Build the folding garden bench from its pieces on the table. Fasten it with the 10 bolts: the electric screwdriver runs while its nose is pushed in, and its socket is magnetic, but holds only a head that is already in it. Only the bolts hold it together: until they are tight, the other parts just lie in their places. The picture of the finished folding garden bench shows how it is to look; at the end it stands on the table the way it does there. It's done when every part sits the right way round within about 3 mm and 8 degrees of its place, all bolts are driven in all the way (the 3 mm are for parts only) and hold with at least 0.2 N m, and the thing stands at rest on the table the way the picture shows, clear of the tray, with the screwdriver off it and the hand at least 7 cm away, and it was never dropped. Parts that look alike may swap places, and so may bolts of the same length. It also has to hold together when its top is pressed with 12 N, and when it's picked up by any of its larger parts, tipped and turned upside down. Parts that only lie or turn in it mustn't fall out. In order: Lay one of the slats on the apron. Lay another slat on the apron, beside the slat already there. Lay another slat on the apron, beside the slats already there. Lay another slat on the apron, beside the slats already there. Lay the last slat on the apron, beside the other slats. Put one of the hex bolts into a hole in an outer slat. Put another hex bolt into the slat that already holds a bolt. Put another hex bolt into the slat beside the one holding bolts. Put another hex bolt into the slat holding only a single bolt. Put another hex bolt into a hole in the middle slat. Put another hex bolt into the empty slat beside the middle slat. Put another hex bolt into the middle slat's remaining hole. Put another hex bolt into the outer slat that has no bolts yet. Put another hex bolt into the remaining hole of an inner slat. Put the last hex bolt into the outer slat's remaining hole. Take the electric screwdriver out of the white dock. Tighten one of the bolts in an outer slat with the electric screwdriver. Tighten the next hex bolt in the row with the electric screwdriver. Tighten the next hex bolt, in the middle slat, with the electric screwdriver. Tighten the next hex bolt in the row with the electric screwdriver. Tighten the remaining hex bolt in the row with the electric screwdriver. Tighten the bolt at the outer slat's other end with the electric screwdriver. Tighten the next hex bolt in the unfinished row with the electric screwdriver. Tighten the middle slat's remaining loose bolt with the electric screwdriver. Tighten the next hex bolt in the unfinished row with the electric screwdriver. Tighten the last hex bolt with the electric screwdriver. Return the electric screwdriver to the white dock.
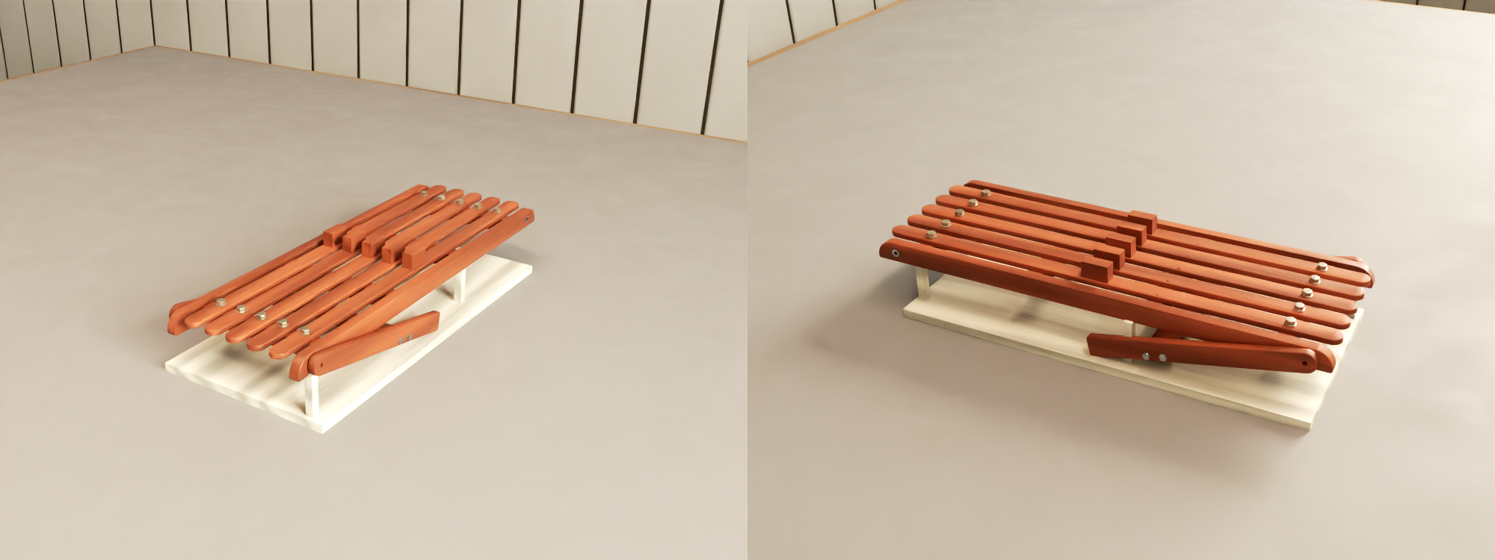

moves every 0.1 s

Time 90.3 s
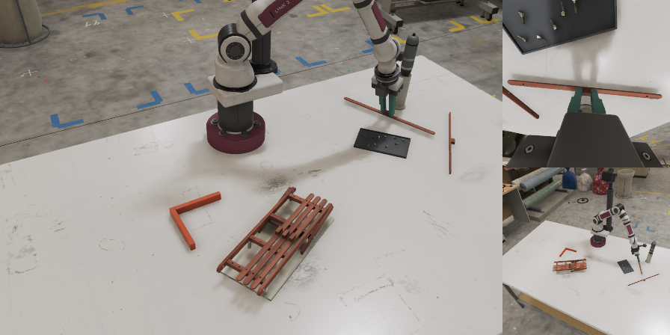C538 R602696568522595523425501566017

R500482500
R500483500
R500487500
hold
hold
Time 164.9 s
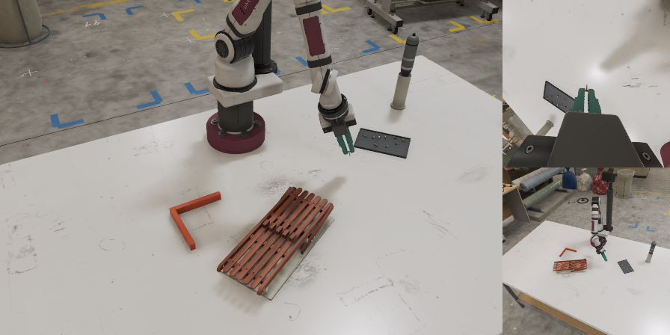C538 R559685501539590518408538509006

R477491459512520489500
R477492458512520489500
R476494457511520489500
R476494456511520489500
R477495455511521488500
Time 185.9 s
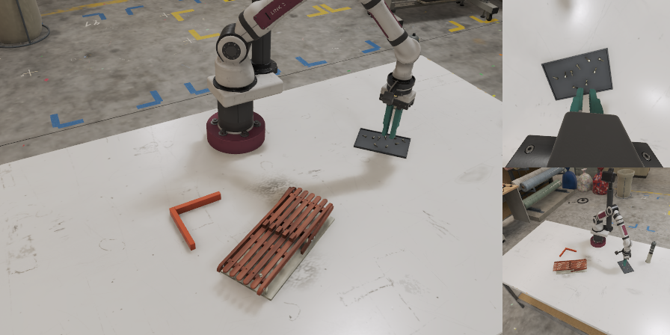C538 R596691526501600503578501437011

R503509503499496499500
hold
hold
R500500500
hold
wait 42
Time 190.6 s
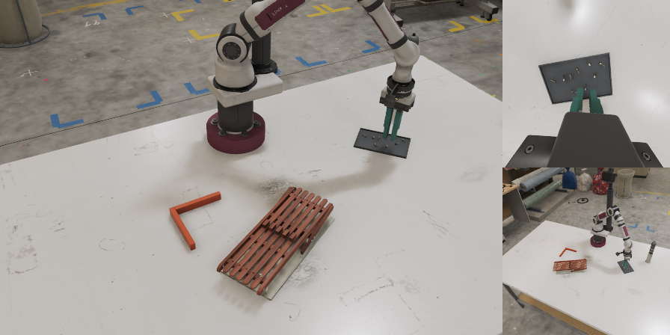C538 R597693527502600502580499440011

R499502499
R498506498
R497509497
R496512496
R497512496
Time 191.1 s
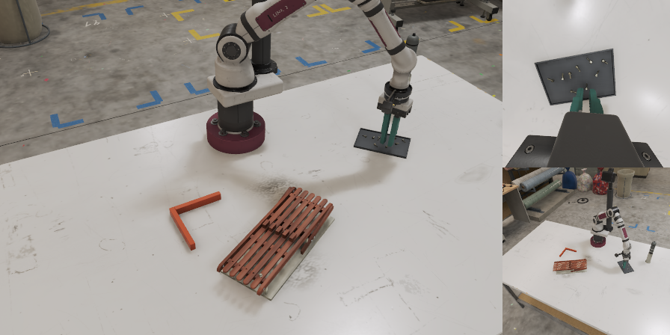C538 R596698525502600502580500440011

R499510497
R500508499
R500506500
R500504500
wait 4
R500501500500500500489
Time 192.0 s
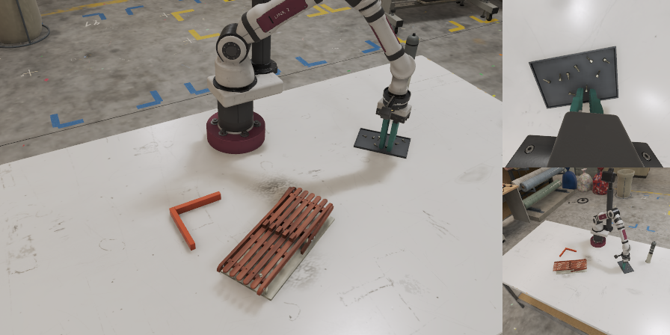C538 R595701525502600502580500440011

hold
hold
hold
hold
hold
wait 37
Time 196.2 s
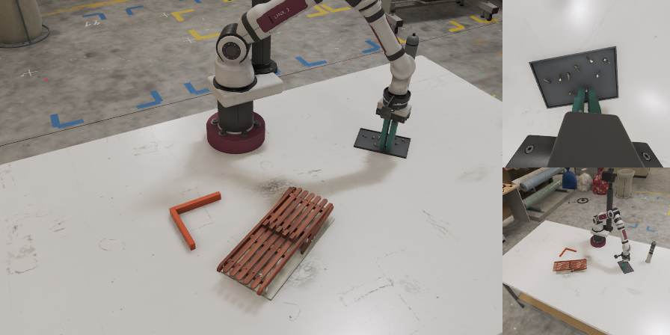C538 R595701525502600502580500440006

R499496499
R498487497499499500500
R492481490495498502500
R482483476487496504500
R474486465482494506500
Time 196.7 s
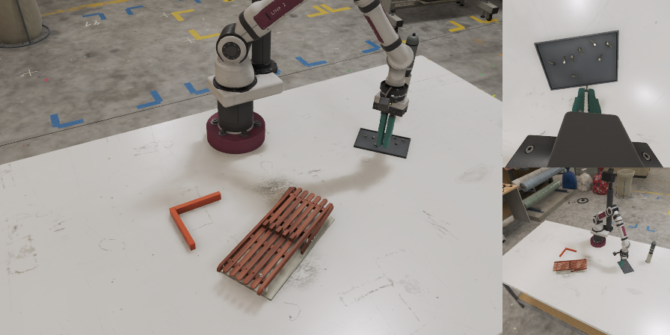C538 R590694518499600490583495444006

R470488459479493507500
R468489456477493508500
R469490456477493508500
R470490458477493507500
R470490458477493507500
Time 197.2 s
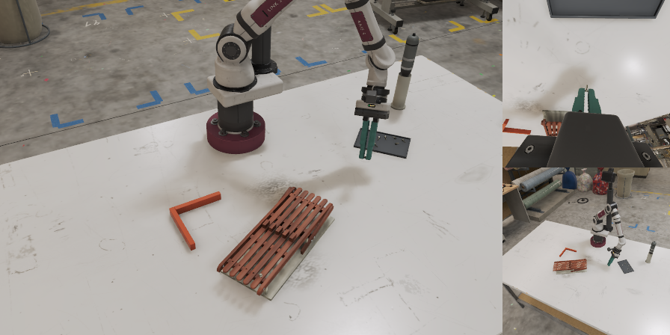C538 R574689499490590457590489457006

R471490459478493507500
R471491458478493508500
R471492458477493507500
R473492459477493507500
R473492460478492507500
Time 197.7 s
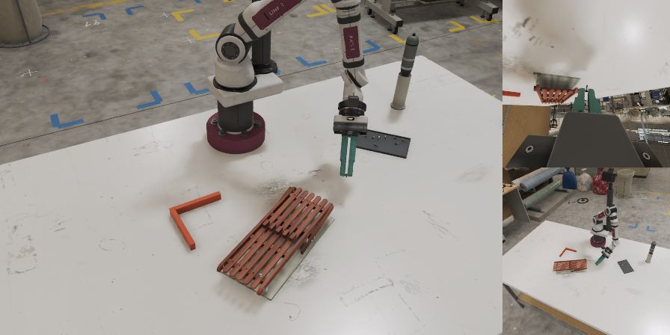C538 R557684475488562422596489476006

R474491461478492507500
R475492463479493506500
R476493466480494506500
R478495471483494505500
R482498477486495504500
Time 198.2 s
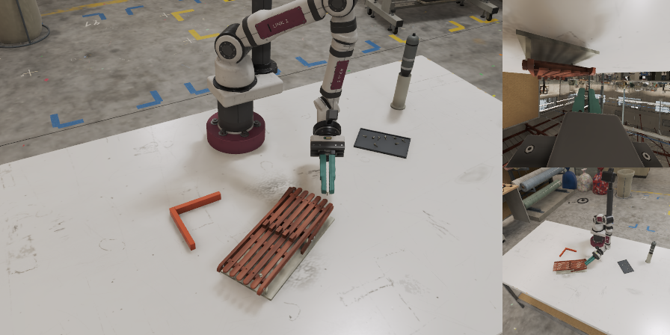C538 R544681458493532405599494491006

R488503485490497503500
R494509493494498501500
R498511498
R499506500
hold
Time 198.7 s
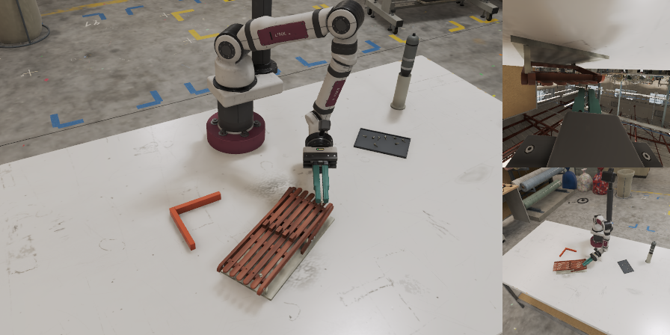C538 R541685455495525403600495493006

hold
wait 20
R500501500
R499501501
R498502501
R498502500
